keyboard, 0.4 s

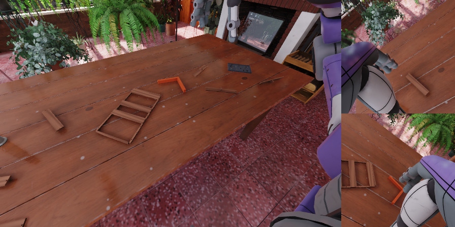R 89 91 332, 0 100 0, -53 0 85, 94, tips 15 -12 123, 19 106 124, 4 89 124, -13 97 123. L -376 85 224, 0 100 0, 53 0 -85, 96, tips 15 12 123, 21 -106 124, 4 -106 125, -13 -107 122. Base. Head -32 48. Camera 483, 0 74 67, 100 0 0

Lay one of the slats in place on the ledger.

R> x22 index -1 0 0 middle 2 -23 -42 ring 3 -38 -54
